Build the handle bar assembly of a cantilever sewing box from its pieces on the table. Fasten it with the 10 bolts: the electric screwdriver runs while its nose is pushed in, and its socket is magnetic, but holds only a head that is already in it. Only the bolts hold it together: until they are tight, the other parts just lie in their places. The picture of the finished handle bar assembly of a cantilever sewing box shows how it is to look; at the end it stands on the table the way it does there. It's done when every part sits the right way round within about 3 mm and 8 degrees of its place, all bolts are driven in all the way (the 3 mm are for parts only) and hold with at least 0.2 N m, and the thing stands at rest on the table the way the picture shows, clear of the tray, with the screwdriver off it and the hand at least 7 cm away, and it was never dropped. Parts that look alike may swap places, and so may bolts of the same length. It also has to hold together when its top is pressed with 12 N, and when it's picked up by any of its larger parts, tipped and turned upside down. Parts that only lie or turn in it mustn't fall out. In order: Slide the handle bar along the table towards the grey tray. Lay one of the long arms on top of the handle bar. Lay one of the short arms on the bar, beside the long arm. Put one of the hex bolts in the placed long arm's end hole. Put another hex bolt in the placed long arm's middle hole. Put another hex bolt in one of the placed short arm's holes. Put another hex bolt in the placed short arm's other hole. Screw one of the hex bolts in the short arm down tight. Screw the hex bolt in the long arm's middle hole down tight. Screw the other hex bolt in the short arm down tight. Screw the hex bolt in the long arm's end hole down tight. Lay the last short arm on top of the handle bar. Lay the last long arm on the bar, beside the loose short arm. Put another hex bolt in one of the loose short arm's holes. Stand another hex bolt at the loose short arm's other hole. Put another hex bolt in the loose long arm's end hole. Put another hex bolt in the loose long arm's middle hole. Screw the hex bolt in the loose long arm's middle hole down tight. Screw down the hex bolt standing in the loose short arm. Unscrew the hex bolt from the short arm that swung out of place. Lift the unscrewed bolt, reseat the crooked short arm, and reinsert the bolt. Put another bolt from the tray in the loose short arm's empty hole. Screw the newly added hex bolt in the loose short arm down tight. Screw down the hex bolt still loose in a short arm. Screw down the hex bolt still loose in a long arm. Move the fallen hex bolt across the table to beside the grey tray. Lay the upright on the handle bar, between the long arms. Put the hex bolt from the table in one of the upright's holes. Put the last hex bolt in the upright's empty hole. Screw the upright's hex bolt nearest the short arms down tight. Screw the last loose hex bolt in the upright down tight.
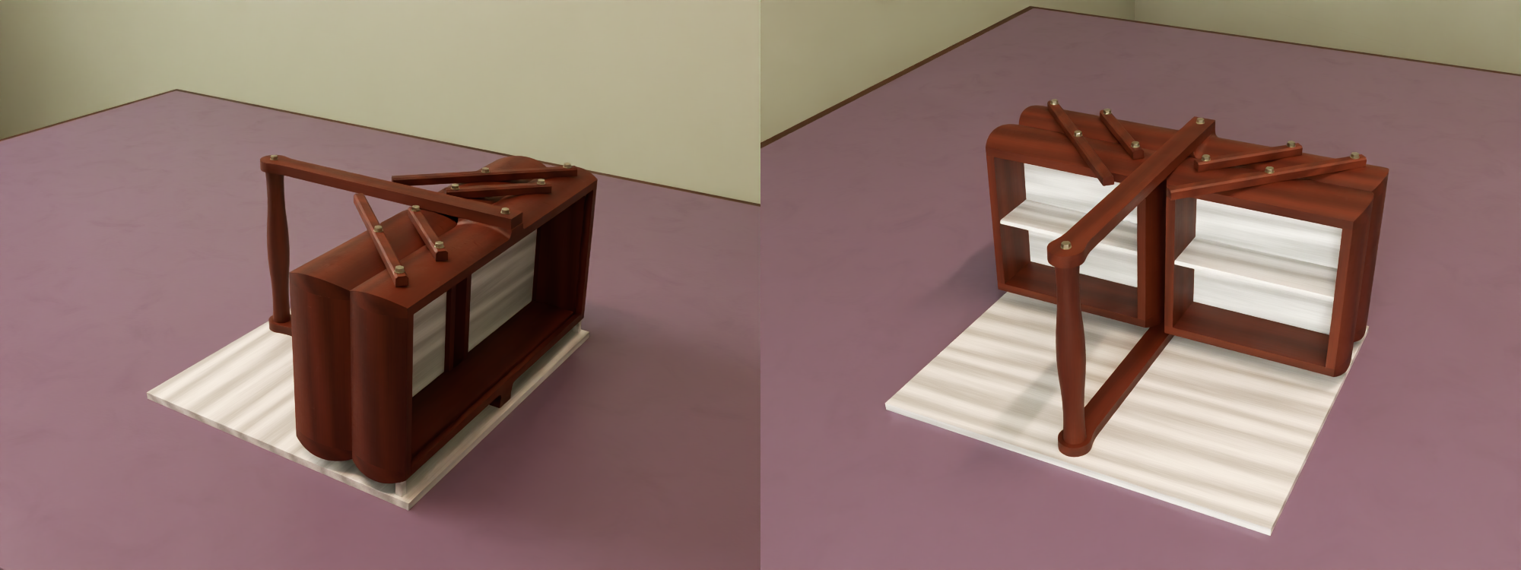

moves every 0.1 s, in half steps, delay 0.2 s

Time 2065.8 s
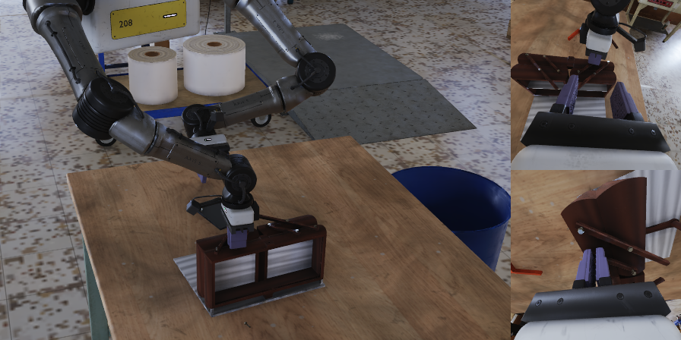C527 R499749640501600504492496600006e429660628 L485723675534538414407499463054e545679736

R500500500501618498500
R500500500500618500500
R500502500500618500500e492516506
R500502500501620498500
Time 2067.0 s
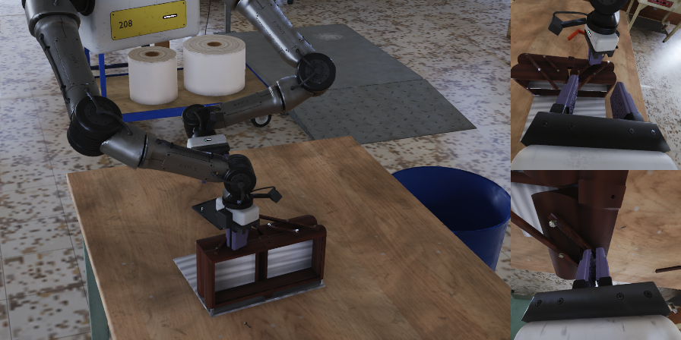C527 R499749636502600496559496419006e423672633 L485723676534538414407499463054e546679736

R500498500500384500500
R500496500500380500500e511474488
R500498500500380500500
R501498498500380500500
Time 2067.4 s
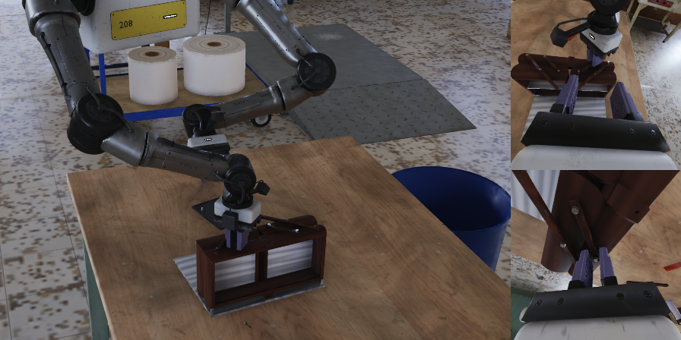C527 R500748637504600499600495493010e424667631 L485723676534538414407499463054e546679736

R500500500500380500500e511478494
R500500500500382500500
R500500500500382500500
R499500502502380501500e512482495
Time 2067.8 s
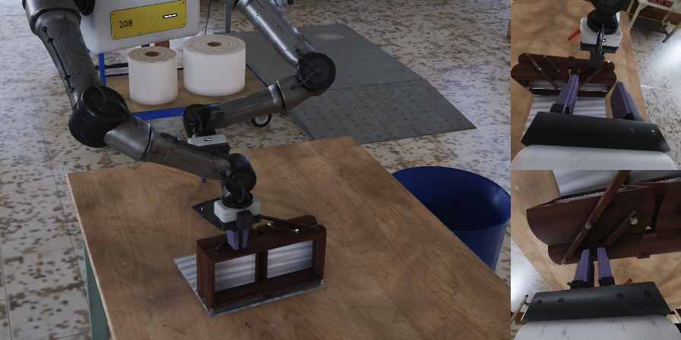C527 R501748639504600502576496565010e426663629 L485723675534538414407499463054e545679736

R500500500500380500500
R501498498500380500500
R499500502500382500500e511484499
R500500500500382500500
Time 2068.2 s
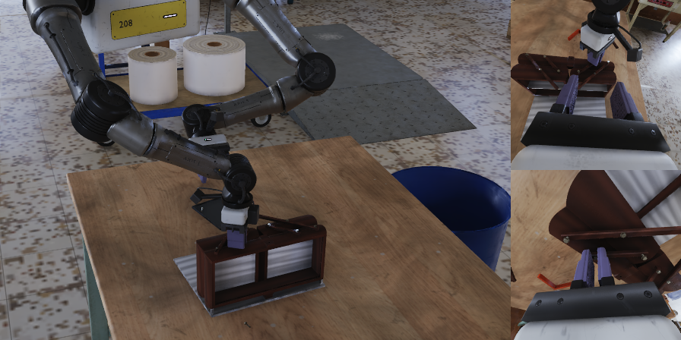C527 R499748640500600505485496599010e428660628 L485723675534538414407499463054e545679736

R501500498500382500500
R500500500500380500500e511488496
R500500500500380500500
R501498498498380499500
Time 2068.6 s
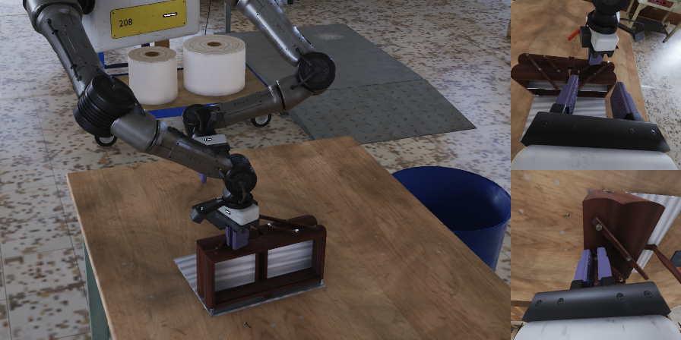C527 R498749640497600504420496559010e430657628 L485723676534538414407499463054e545679736

R500500500500382500500e508486499
R499500502500382500500
R500498500500380500500
R500500500500380500500e507490501
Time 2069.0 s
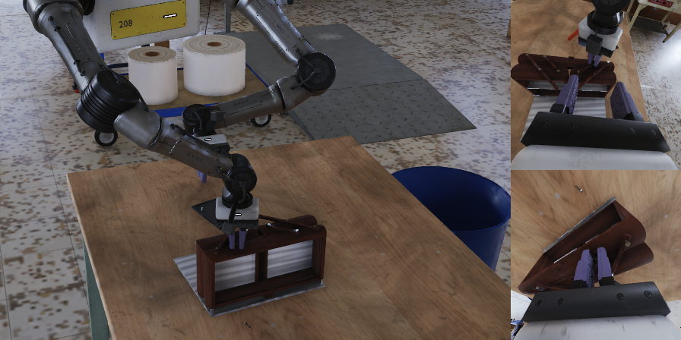C527 R497748639496600499407496464010e432654628 L485723675534538414407499463054e545679736

R500502500500380500500
R500502500500380500490
R500502500500382500500e507492501
R500500500500400500500
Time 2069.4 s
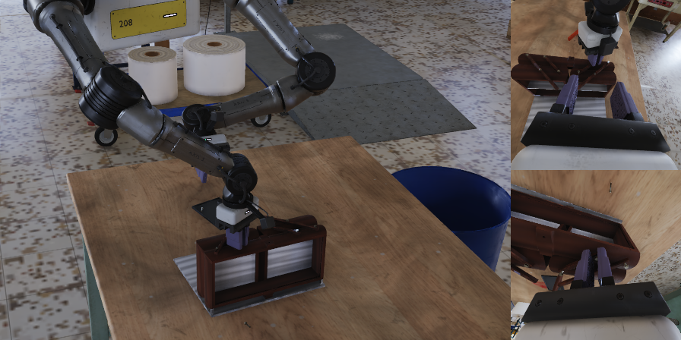C527 R497749637498600497471496404010e433653628 L485723676534538414407499463054e545679736

R501500498500444500500
hold
hold
hold
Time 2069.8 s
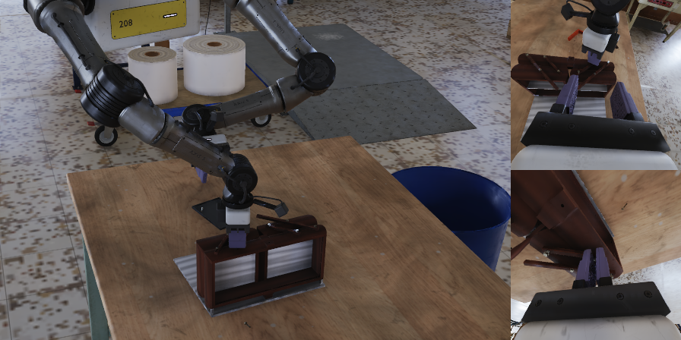C527 R498749637499600496506496400006e434652628 L485723675534538414407499463054e545679736

hold
hold
hold
hold
hold
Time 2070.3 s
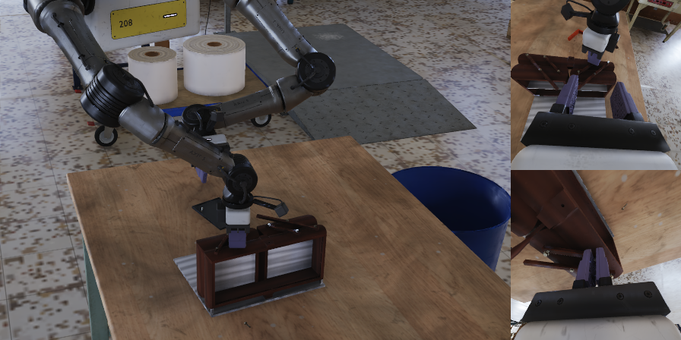C527 R498749637499600496506496400006e434652628 L485723675534538414407499463054e545679736

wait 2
R499502502500526500500
R500502500500574500500e498504499
R500502500500608500500
R499502502500620500500
R499502502500620500500e496508502
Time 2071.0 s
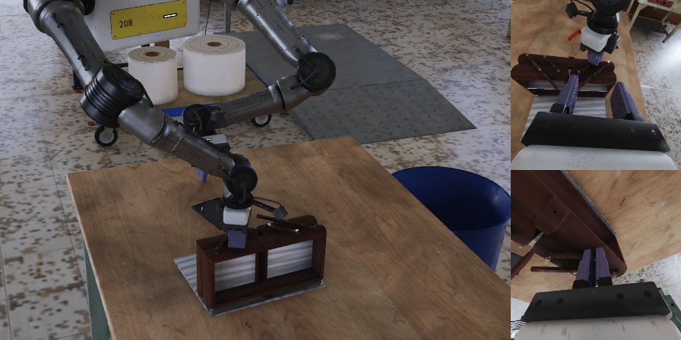C527 R497749637498600497460496408006e434653628 L485723675534538414407499463054e546679736

R499502502500620500500
R500502503500620500500
R500502503500620500500e494510500
R500502503501620498500
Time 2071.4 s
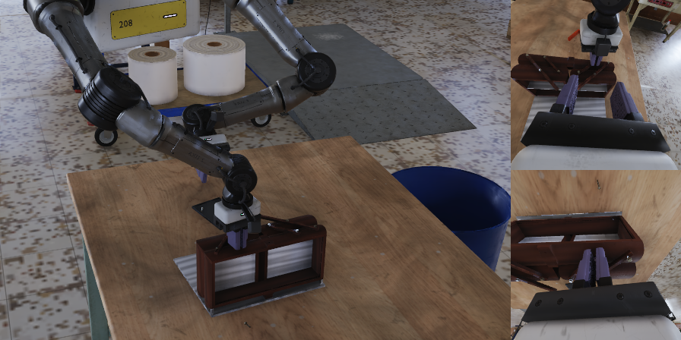C527 R497749638496600499407496464006e432655628 L485723675534538414407499463054e545679736

R500502503501620498500
R500504503500618500500e495512503
R502504501502618501500
R502504501501620498500
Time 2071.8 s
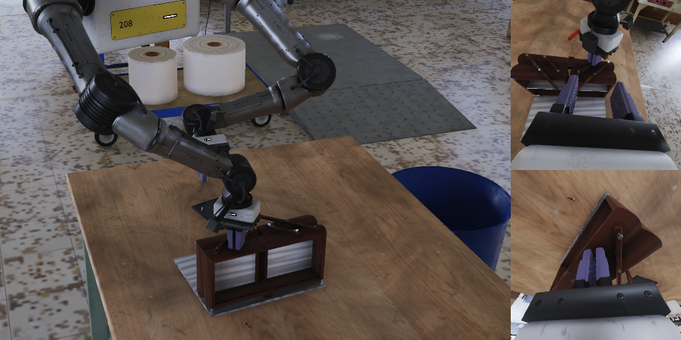C527 R498749640497600503420496559006e430657628 L485723675534538414407499463054e546679736

R502504501500620497500e492514503
R502504501500620500500
R502502501500620500500
R502502501501620498500e492516503
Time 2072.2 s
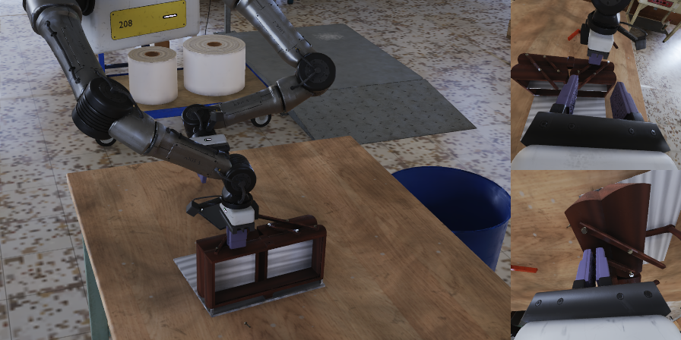C527 R499749640500600504485496599006e429659628 L485723675534538414407499463054e545679736

R502502501500620497500
R503502500500620500500
R503502500500618500500e492518506
R503502500498618499500
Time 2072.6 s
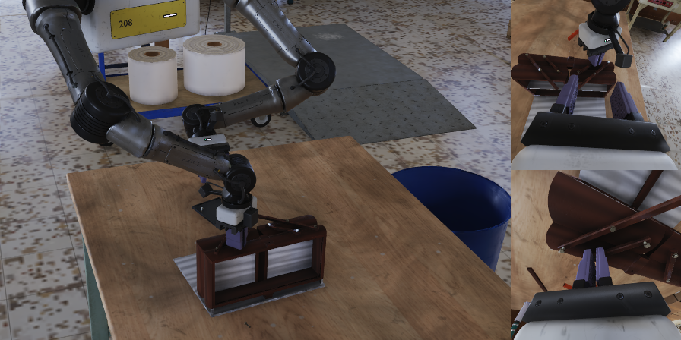C527 R500749639503600502576496565006e426663629 L485723676534538414407499463054e545679736

R503502500498620499500e490518505
R501502498500620497500
R501502498501620498500
R500502500500620500500e491520511
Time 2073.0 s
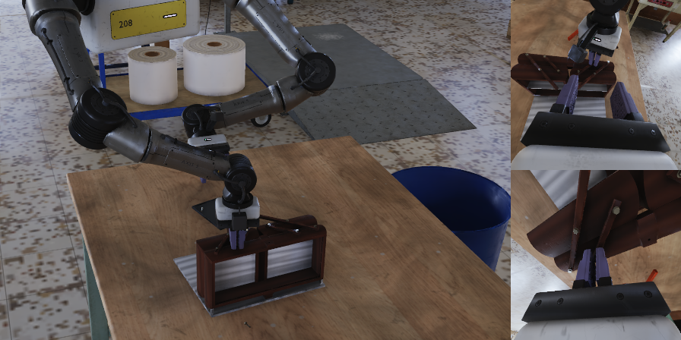C527 R500749637504600499598496481006e424667631 L485723675534538414407499463054e546679736

R500502500500620500500
R500502500498566499514
R500500500500470500504
R500500500500404500500e511478491
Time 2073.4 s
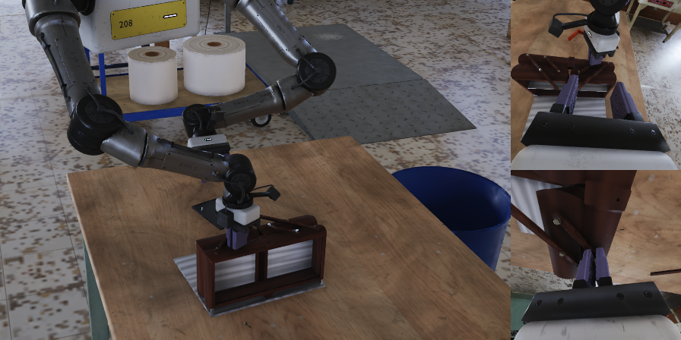C527 R499749636502600497560496420006e423671633 L485723675534538414407499463054e546679736

R500498500500382500500
R500498500500380500500
R501498498500380500500e511478491
R500498500500380500500
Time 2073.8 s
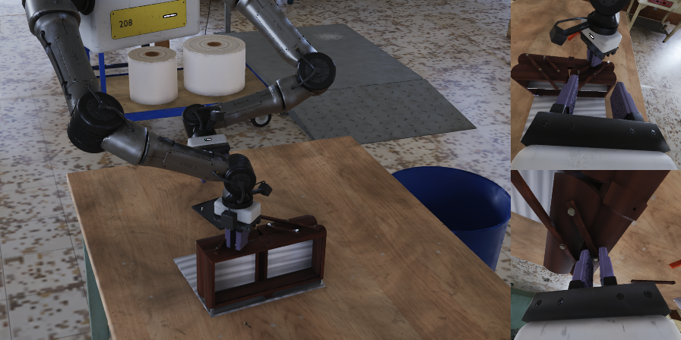C527 R500749637504600499599496486013e424667631 L485723676534538414407499463054e545679736

R501498498500380500500
R500500500500382500500e511480494
R500500500500382500500
R500500500500380500500
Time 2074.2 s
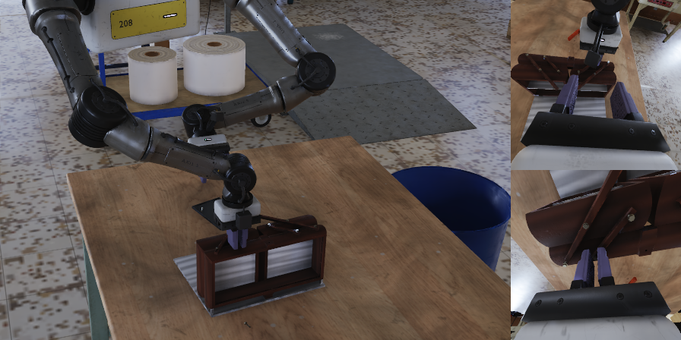C527 R500748639504600502580496560010e427663629 L485723676534538414407499463054e545679736

R499500502500380500500e511484496
R500500500500380500500
R502500501500382500500
R500500500499382502500e513486498
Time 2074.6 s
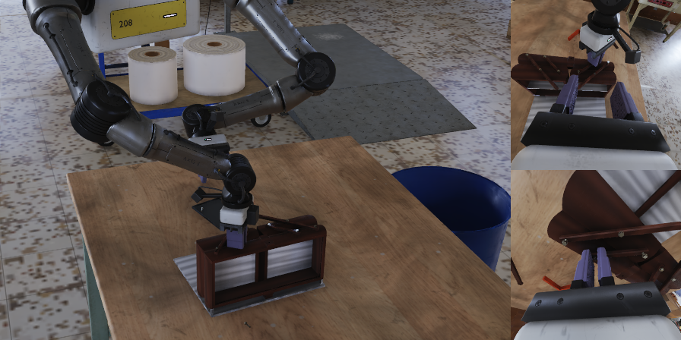C527 R499748640501600504491496600010e429659628 L485723675534538414407499463054e545678736

R500500500499380502500
R501500498500380500500
R500500500500380500500e510486498
R500500500500382500500
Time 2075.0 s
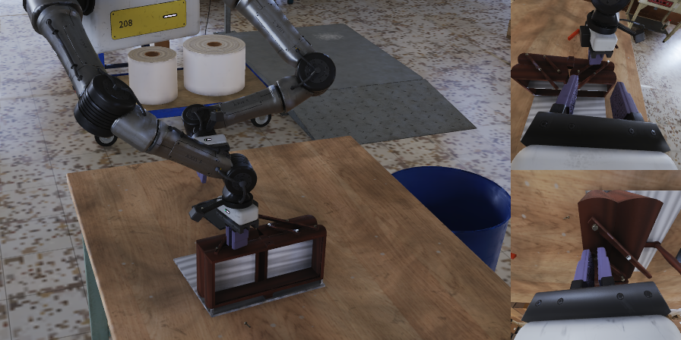C527 R498749640498600503423496564010e430657628 L485723675534538414407499463054e545679736

R501498498500380500500
R500500500500380500500e508488499
R500500500500380500500
R500500500500382500500
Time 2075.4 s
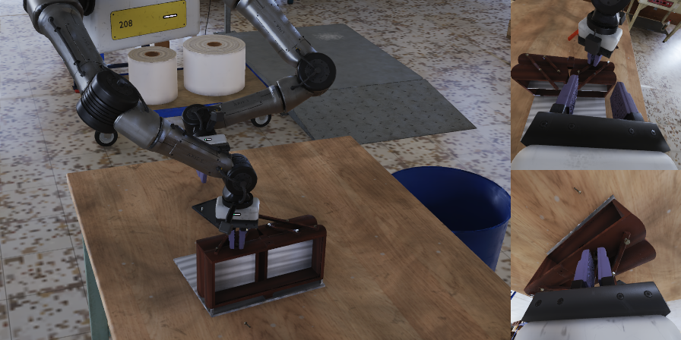C527 R497748639496600500402496480010e432654628 L485723676534538414407499463054e546679736

R498502499500382500500e507492501
R498502499500380500490
R501500498500380500500
R500500500500408500500
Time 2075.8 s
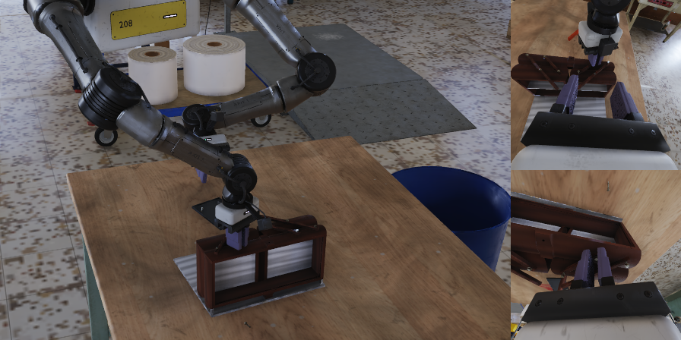C527 R497749637498600497454496411010e434652628 L485723676534538414407499463054e545679736

R500500500500456500500e506494500
R500500500500488500500
hold
hold
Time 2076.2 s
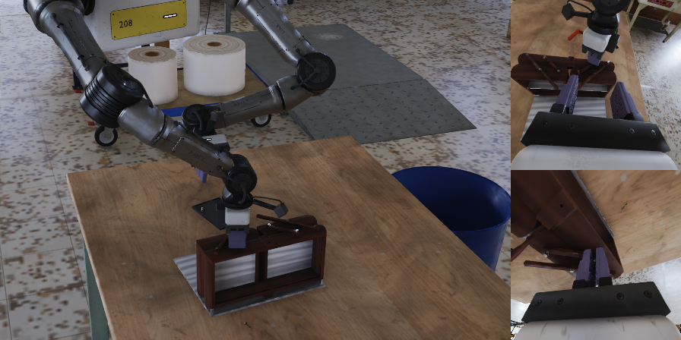C527 R498749636500600496506496400006e434651628 L485723676534538414407499463054e546679736

hold
hold
hold
hold
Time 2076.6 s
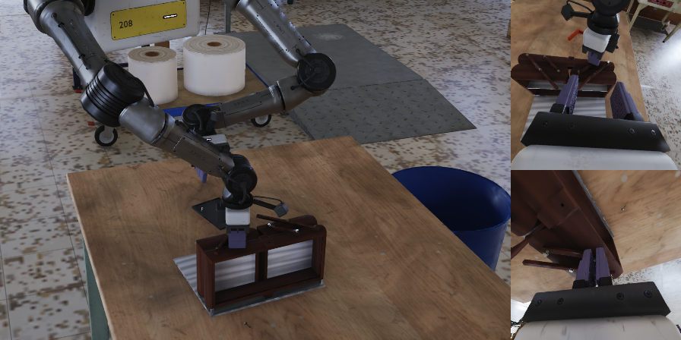C527 R498749636500600496506496400006e434651628 L485723675534538414407499463054e546679736

hold
hold
R500500500500508500500
R500502500500550500500
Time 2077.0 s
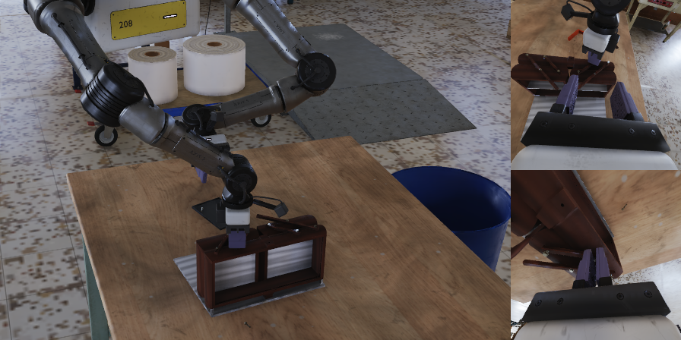C527 R498749636500600496506496400006e434651628 L485723676534538414407499463054e546679736

R500502500500594500500
R500502500500614500500e496506502
R500502500500620500500
R500502500500620500500
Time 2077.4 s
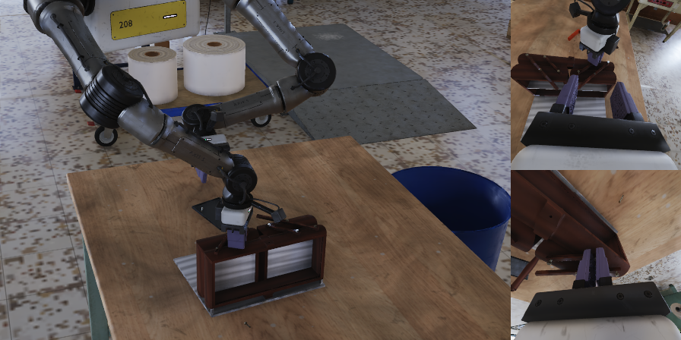C527 R497749637498600497460496408006e433653628 L485723675534538414407499463054e546679736

R500502500500620500500e494508500
R502502501500620500500
R502502501500618500500
R502502501500620500500e493510499
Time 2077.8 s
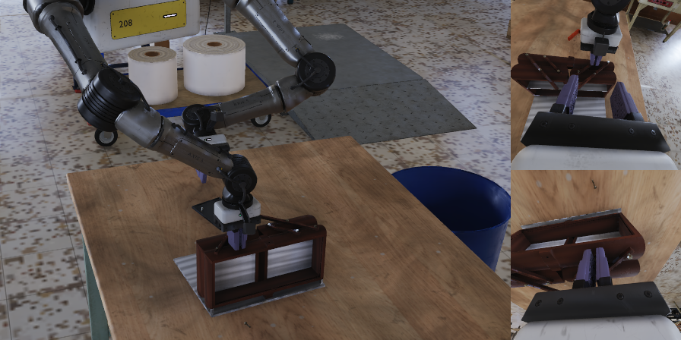C527 R497749639496600500401496486006e432654628 L485723675534538414407499463054e545679736

R500502503500620500500
R502502501500618500500
R502502501500618497500e492512503
R502502501498620499500
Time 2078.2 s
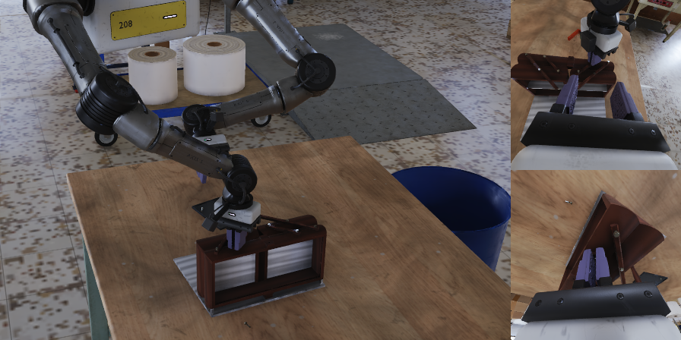C527 R498749640497600503420496560006e430657628 L485723675534538414407499463054e546679736

R500502500500620500500
R500502500501618498500e490514502
R500502500501620498500
R500502500500620500500
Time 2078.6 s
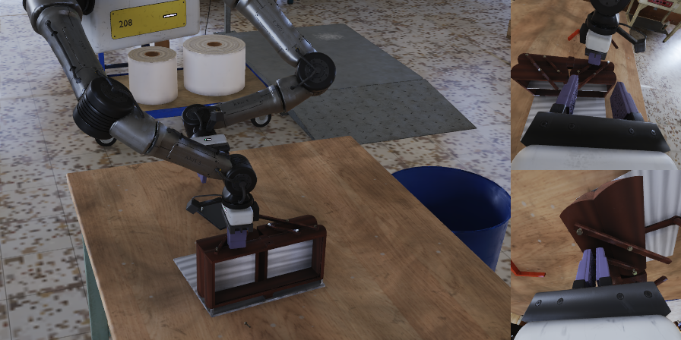C527 R499749640501600504507496600006e428660628 L485723676534538414407499463054e545678736

R500502500500620500500e492516503
R501502498500618500500
R501502498500618500500
R501502498500620500500e492518506
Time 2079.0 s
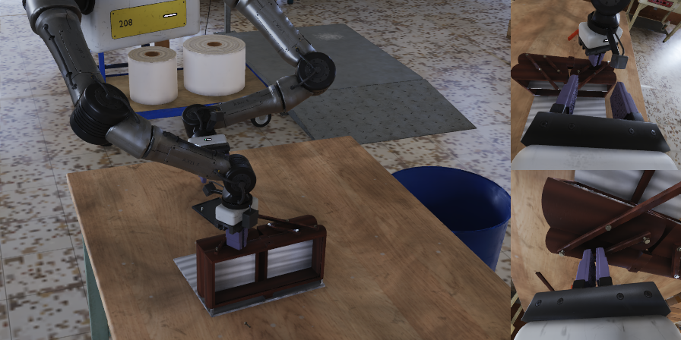C527 R500749639504600503576495565006e426663629 L485723676534538414407499463054e545679736

R500502500500620500500
R501500498498620499500
R501500498497620500500e491518508
R501500498500618500500
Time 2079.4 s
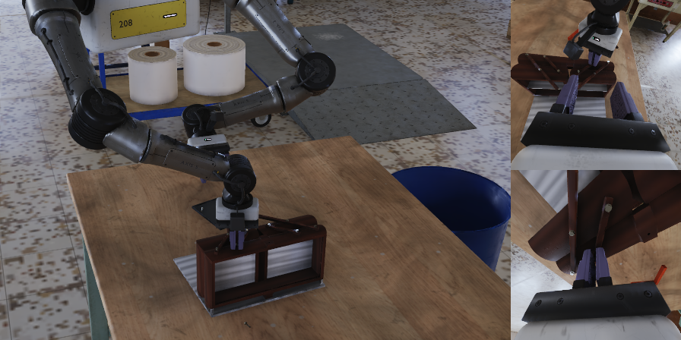C527 R500749637504600498595496470006e424668631 L485723675534538414407499463054e545679736

R498500499500602500515
R498500499500520500504e498500499
R498498499500432500500
R498498499500388500500
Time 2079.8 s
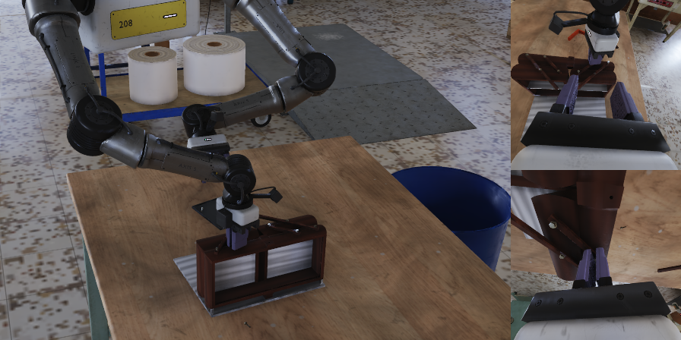C527 R499749636502600497563496423006e423670632 L485723676534538414407499463054e546679736

R499496502500380500500e509476489
R502498501500380500500
R503498500500380500500
R500500500500382500500e512480492
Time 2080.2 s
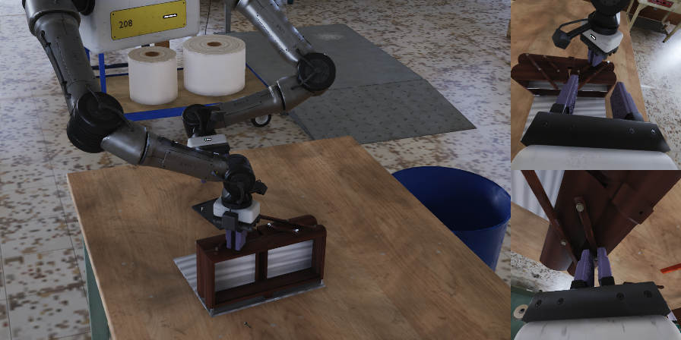C527 R500748637504600499600496498010e425666630 L485723675534538414407499463054e545679736

R499498502500382500500
R500498500500380500500
R500500500500380500500e511482496
R502502501500380500500
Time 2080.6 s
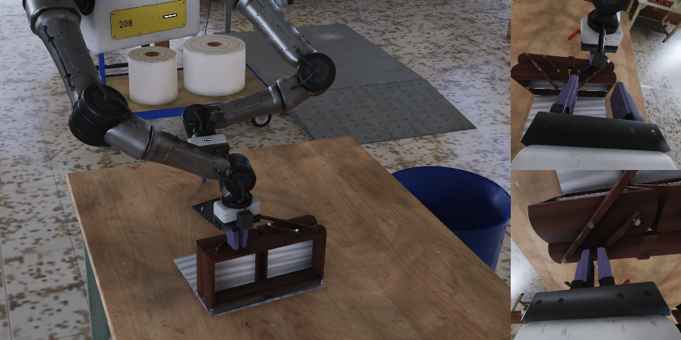C527 R500748639504600502573496569010e427662629 L485723675534538414407499463054e545679736

R503500500500380500500
R502500501500380500500e513484498
R500500500499382502500
R500498500499382502500
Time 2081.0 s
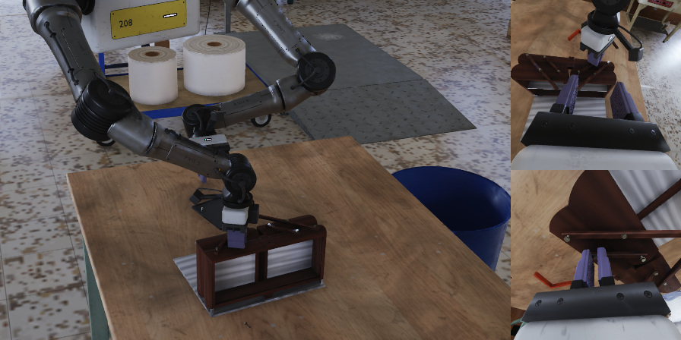C527 R499748640501600504480496598010e429658628 L485723676534538414407499463054e545679736

R499500502500380500500e508486497
R500500500500380500500
R501500498500380500500
R500500500500382500500e508488499
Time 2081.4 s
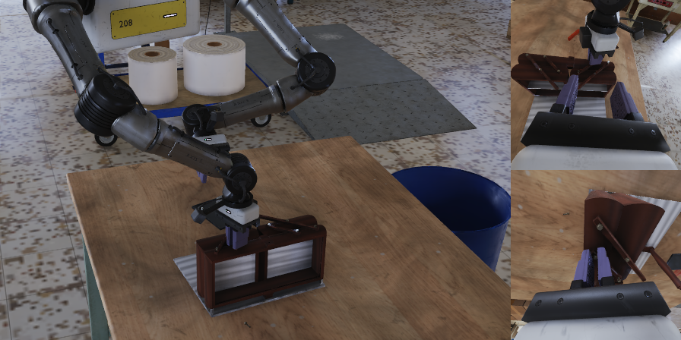C527 R497748640497600502411496546010e431656628 L485723676534538414407499463054e545679736

R499502502500380500500
R500500500500380500500
R498500499500382500500e507490501
R500500497500382500500
